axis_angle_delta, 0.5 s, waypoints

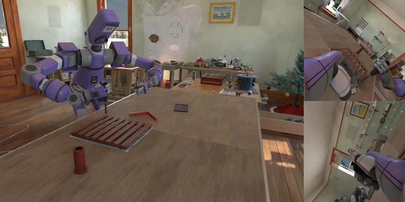R 489 -64 975, -33 90 29, 94 32 8, 0, tips 67 95 79, 21 34 77, 5 30 66, -11 30 64. L 465 86 902, -22 -95 -23, -98 20 8, 0, tips 18 -40 106, 19 -51 108, 7 -45 63, -10 -43 56. Base. Camera 1610 -568 1237, -78 56 -29, 57 82 2

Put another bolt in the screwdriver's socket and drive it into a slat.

right position: -2.8 6.1 11.9; rotation: 0.98 -0.01 -0.20 16.2; thumb: -0.3 0.1 0.0; index: 0.0 0.0 -0.4; middle: 0.0 0.2 -0.3; ring: 0.0 0.2 -0.1
left position: 0.0 0.0 0.0; thumb: 0.3 -1.7 -1.2; index: 0.3 1.3 -0.9; middle: 0.0 0.0 0.0; ring: 0.0 0.0 0.0
base: 0.0 0.0 0.0
